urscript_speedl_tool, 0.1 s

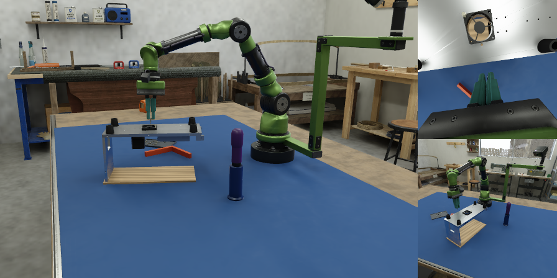R -202 287 1308, -1 99 -13, -99 -3 -13, 6. Camera 473, 0 27 96, 100 -1 0

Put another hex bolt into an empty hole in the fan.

speedl(in_tool([0.186, 0.032, -0.096, 0.05, -0.71, -0.14]), a=5)
rq_move(239)
